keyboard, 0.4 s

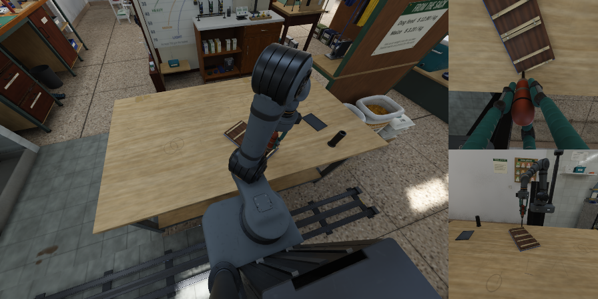R 228 584 434, 0 100 0, 47 0 88, 33. Base. Camera 768, 0 83 56, 100 0 0

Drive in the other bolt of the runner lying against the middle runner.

> d1 r7 x33
